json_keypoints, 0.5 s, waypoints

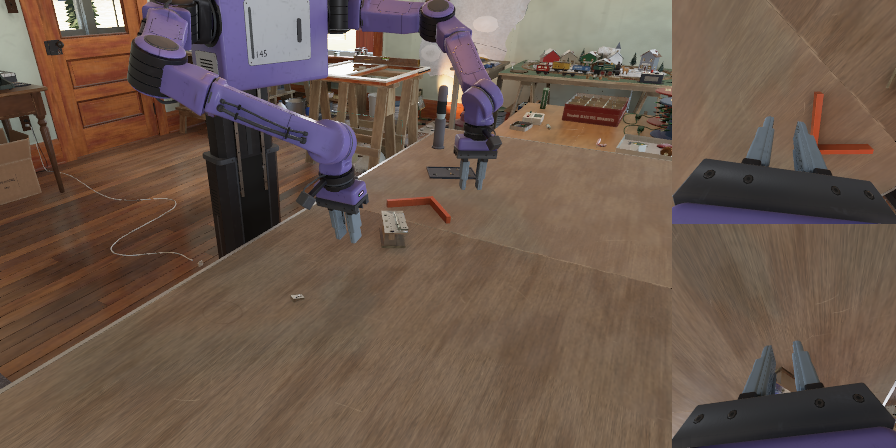R 544 -152 76, 0 22 -98, -97 -23 -5, 26. L 581 240 92, 0 0 -100, -69 -72 0, 29. Base. Camera 1161 -746 524, -66 60 -45, 67 74 0
{"right": {"points": [543.8, -178.4, 193.2, 566.0, -147.2, 77.2, 521.3, -157.6, 74.9]}, "left": {"points": [580.8, 239.9, 211.9, 563.8, 222.2, 91.9, 597.7, 257.4, 91.9]}, "base": [0.0, 0.0, 0.000]}

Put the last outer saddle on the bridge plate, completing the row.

{"right": {"points": [562.0, -347.8, 162.5, 593.0, -310.4, 50.4, 548.2, -300.4, 50.7]}, "left": {"points": [580.7, 240.2, 211.9, 563.7, 222.5, 91.9, 597.7, 257.7, 91.9]}}
